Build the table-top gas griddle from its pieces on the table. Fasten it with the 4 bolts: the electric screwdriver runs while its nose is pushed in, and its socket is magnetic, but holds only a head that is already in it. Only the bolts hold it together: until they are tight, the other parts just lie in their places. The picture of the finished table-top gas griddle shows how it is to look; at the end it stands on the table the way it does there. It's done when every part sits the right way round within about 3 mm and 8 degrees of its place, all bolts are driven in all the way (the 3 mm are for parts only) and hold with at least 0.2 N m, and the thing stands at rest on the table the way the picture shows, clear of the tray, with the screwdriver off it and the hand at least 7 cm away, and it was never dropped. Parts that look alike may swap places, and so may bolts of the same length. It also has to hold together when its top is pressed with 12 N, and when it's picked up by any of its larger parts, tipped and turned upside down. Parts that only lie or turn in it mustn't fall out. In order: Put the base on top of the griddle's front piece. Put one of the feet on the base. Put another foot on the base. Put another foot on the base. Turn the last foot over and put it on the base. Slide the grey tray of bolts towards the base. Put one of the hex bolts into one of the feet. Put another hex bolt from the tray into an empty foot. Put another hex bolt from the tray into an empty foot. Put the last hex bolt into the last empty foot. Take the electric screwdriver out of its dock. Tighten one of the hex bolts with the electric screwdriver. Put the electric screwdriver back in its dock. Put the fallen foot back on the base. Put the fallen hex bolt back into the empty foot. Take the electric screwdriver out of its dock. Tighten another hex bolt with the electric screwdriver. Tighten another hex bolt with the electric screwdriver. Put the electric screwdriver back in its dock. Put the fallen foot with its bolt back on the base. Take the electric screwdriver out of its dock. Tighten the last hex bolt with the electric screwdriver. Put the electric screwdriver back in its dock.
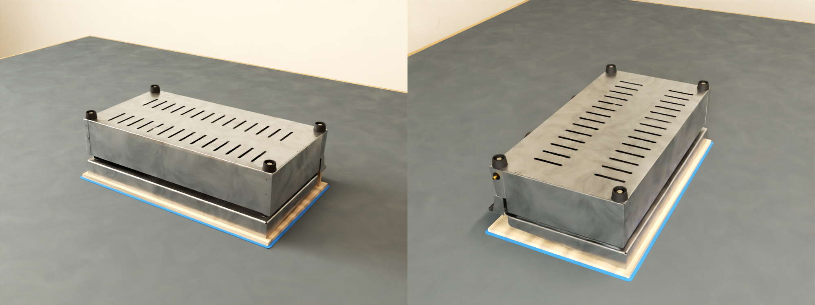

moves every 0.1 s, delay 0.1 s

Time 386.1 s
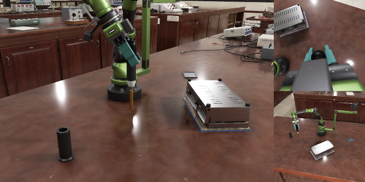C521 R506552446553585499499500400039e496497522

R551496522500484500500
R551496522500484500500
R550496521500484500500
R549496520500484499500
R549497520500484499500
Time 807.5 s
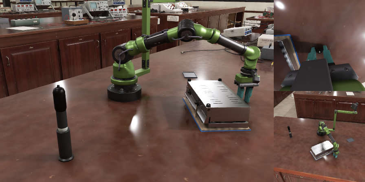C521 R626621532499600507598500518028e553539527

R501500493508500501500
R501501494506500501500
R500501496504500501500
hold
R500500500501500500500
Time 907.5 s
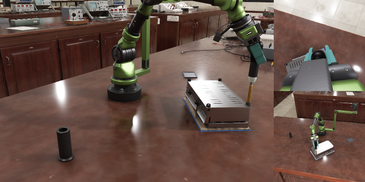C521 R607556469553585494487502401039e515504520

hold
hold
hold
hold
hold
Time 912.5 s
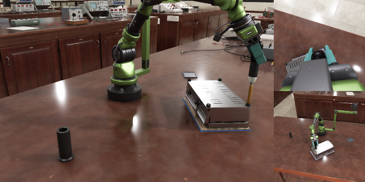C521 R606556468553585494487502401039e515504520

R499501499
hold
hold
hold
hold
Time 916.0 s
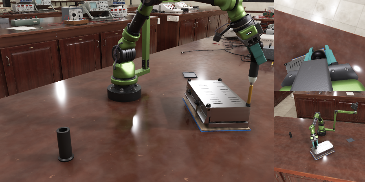C521 R606556468553584495487502401039e515504520

hold
hold
hold
hold
hold
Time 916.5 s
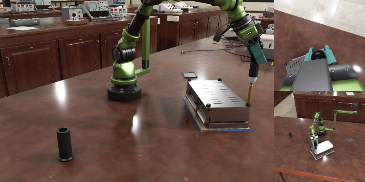C521 R606556468553584494487502401039e515504520

hold
hold
hold
hold
hold
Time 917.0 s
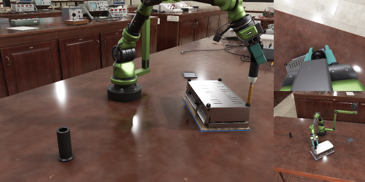C521 R606556468553584494487502401039e515504520

hold
hold
hold
hold
hold
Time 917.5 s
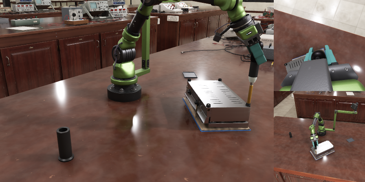C521 R606556468553584494487502401039e515504520

hold
hold
hold
hold
hold
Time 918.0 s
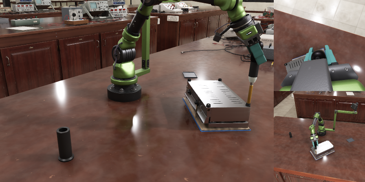C521 R606556468553584494487502401039e515504520

hold
hold
hold
hold
hold
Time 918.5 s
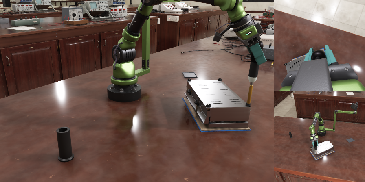C521 R606556468553584494487502401039e515504520

R499501499
hold
hold
hold
hold
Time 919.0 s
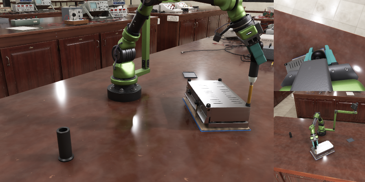C521 R606556468553584495487502401039e515504520

R499501499
R498502499
hold
hold
hold
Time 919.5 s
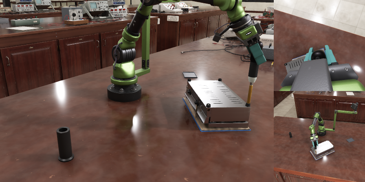C521 R606556468554584495487502401039e515504520

hold
hold
hold
hold
hold
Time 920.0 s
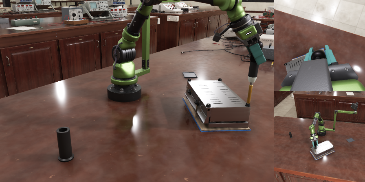C521 R606556468553584494487502401039e515504520

hold
hold
hold
hold
hold
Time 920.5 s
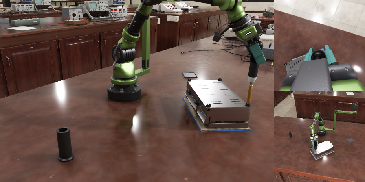C521 R606556468553584494487502401039e515504520

hold
hold
hold
hold
hold
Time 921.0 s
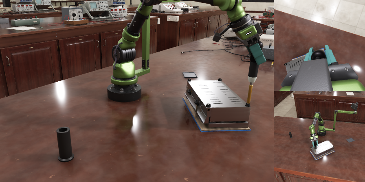C521 R606556468553584494487502401039e515504520

hold
hold
hold
hold
hold
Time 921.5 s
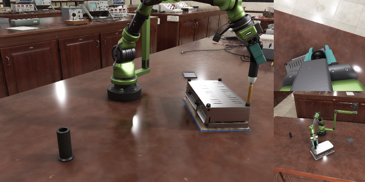C521 R606556468553584494487502401039e515504520

hold
hold
hold
hold
hold
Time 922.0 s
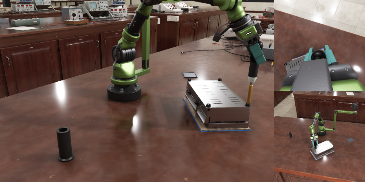C521 R606556468553584494487502401039e515504520

hold
hold
hold
hold
hold
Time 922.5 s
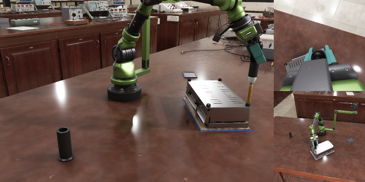C521 R606556468553584494487502401039e515504520

hold
hold
hold
hold
hold
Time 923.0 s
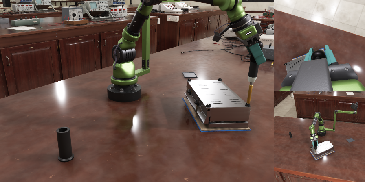C521 R606556468553584494487502401039e515504520

hold
hold
hold
hold
hold
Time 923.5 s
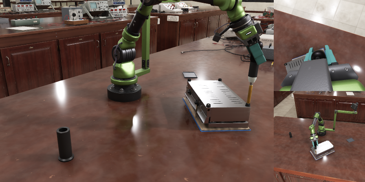C521 R606556468553584494487502401039e515504520

hold
hold
hold
hold
hold
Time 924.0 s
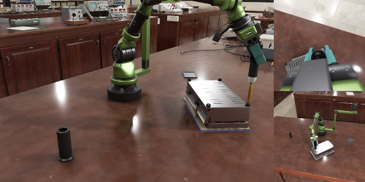C521 R606556468553584494487502401039e515504520

hold
hold
hold
hold
hold
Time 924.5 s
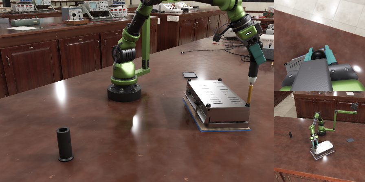C521 R606556468553584494487502401039e515504520

hold
hold
hold
hold
hold
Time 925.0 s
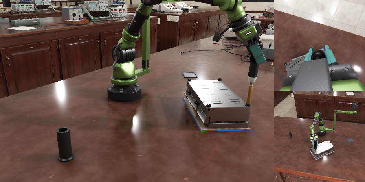C521 R606556468553584494487502401039e515504520

hold
hold
hold
hold
hold
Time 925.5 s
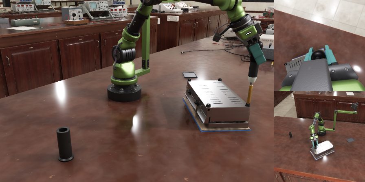C521 R606556468553584494487502401039e515504520

hold
hold
hold
R500502500498500502500
R502502501
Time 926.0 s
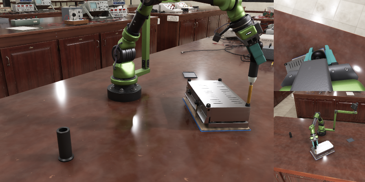C521 R606556468553584494487502401039e515504520

R503502501497500503500
R504502502497500504500
R504502503497500504500
R504502503497500504500
R504502503497500504500
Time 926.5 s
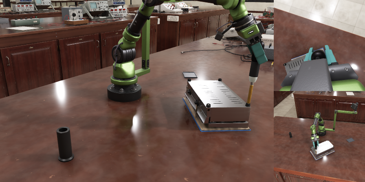C521 R608556469550586492487498401039e518505521

R504503503497500504500
R504503503497500503500
R504502503497500503500
R503502503498500503500
R503503502498500503500
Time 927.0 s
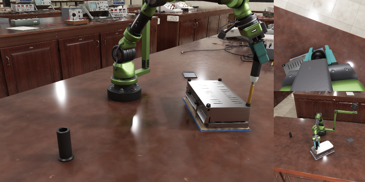C521 R610557471545588488487493401039e520506522

R502503502
hold
hold
hold
hold
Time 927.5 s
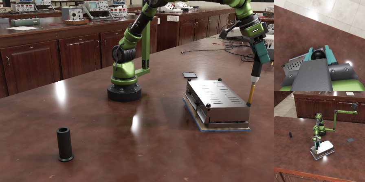C521 R611557471545589487487492401039e521506522

R499501499
hold
hold
R499501500499500502500
hold
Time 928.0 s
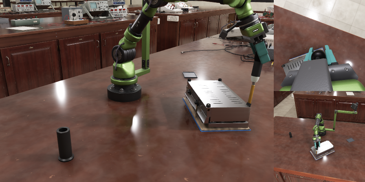C521 R611557471545589487487492401039e521506522

hold
hold
hold
hold
hold
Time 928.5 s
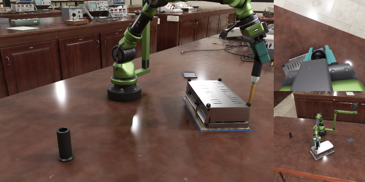C521 R611557471544589487488492401039e521506522

hold
hold
hold
hold
hold
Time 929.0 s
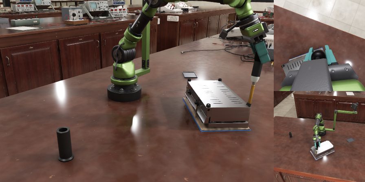C521 R611557471544589487488492401039e521506522

hold
hold
hold
hold
hold
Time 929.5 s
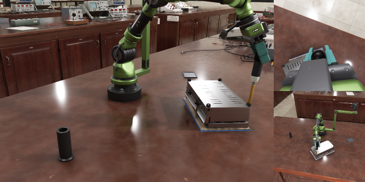C521 R611557471544589487488492401039e521506522

hold
hold
hold
hold
hold
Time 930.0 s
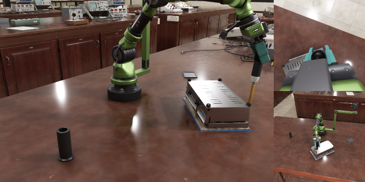C521 R611557471544589487488492401039e521506522

hold
hold
hold
hold
hold
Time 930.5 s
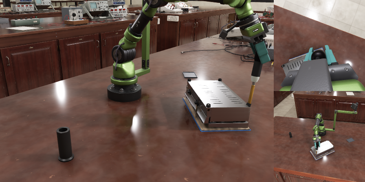C521 R611557471544589487487492401039e521506522

hold
hold
hold
hold
hold
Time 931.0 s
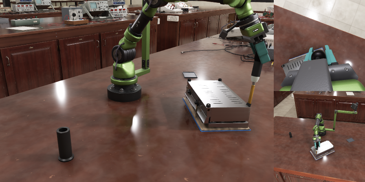C521 R611557471544589487488492401039e521506522

hold
hold
hold
hold
hold
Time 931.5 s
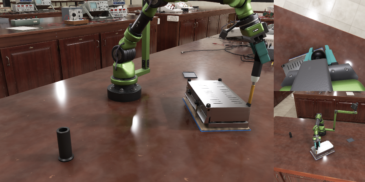C521 R611557471544589487488492401039e521506522

hold
hold
hold
hold
hold
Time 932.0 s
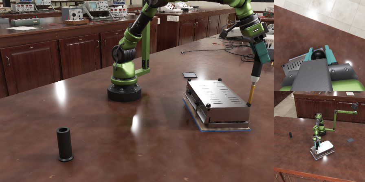C521 R611557471544589487488492401039e521506522

hold
hold
hold
hold
hold
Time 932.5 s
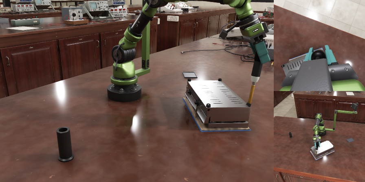C521 R611557471544589487488492401039e521506522

hold
hold
hold
hold
hold
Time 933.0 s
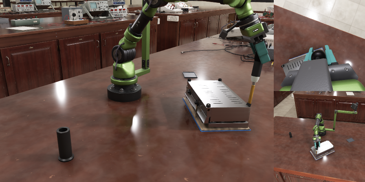C521 R611557471544589487487492401039e521506522

hold
hold
hold
hold
hold
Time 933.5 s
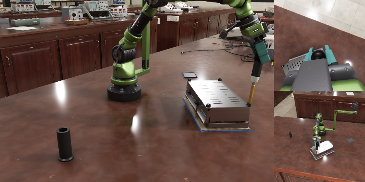C521 R611557471544589487488492401039e521506522

R499501500
hold
R499500499501501502500
hold
R499501499501500502500
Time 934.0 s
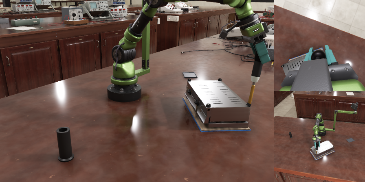C521 R611557471544589487487492401039e522506522

hold
R498501499501500503500
hold
R498502499501500502500
R498502499501500501500
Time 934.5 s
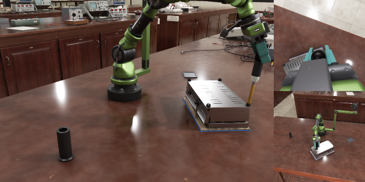C521 R611557470543590488487493401039e522507521

R498502499501500501500
R497502499501500500500
R496502499
R495501499501500500500
R496501500
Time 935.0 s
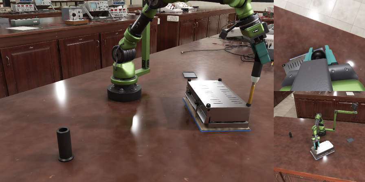C521 R610557469546588490487495401039e520506521

R496502500501501501500
R497502501501501501500
R498502501501500500500
hold
hold
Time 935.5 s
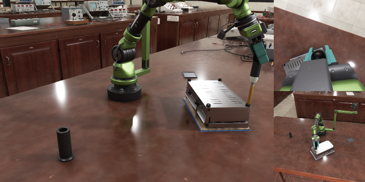C521 R609557469547588490487496401039e519506521

hold
hold
hold
hold
hold
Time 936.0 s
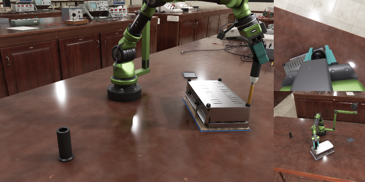C521 R609557469547588490487496401039e519506521

hold
hold
hold
hold
hold
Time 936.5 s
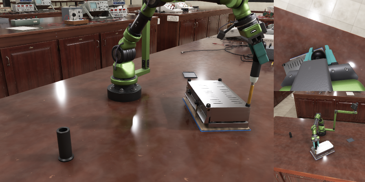C521 R609557469547588490487496401039e519506521

hold
hold
hold
hold
hold
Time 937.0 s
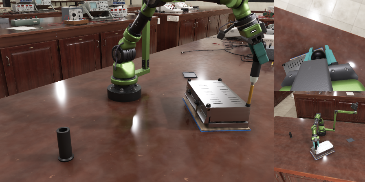C521 R609557469547588490487496401039e519506521

hold
hold
hold
hold
hold
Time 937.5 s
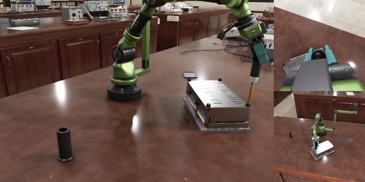C521 R609557469547588490487496401039e519506521

hold
hold
hold
hold
hold
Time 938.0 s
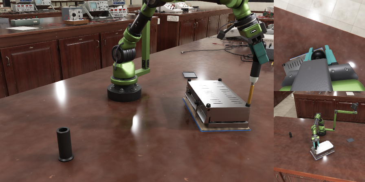C521 R609557469547588490487496401039e519506521

hold
hold
hold
hold
hold
